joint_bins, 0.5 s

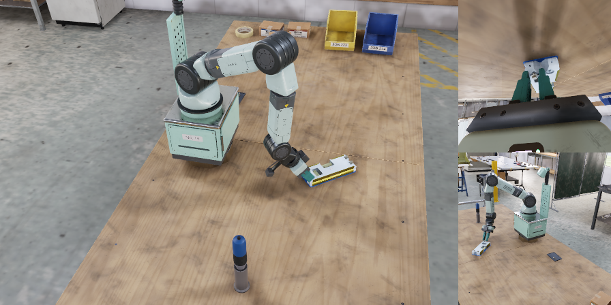R joints 24 56 -1 128 -61 -37 -4, 405 -93 45, 44 36 -82, -63 78 1, 20. Camera 523 -1309 1183, -24 72 -65, 96 27 -5

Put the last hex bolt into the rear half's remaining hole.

131 114 131 134 118 135 139 53
